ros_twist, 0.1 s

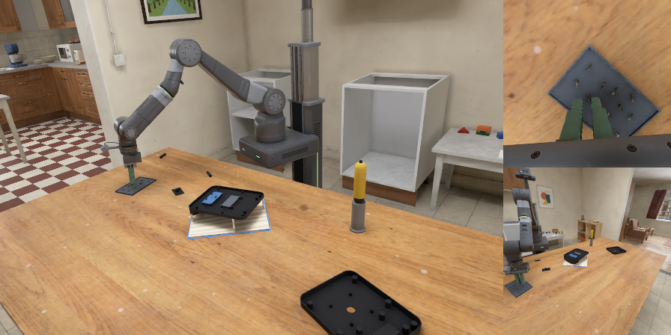R 698 -87 44, 9 -1 -100, -20 -98 -1, 11. Base. Camera 930 1305 630, -46 -79 -40, -85 53 -8

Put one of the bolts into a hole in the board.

twist: {linear: {x: -0.030, y: -0.001, z: -0.052}, angular: {x: -0.04, y: 0.02, z: 0.46}}
gripper: {position: 0.011}
cmd_vel: {linear: {x: 0.000, y: 0.000}, angular: {z: 0.00}}
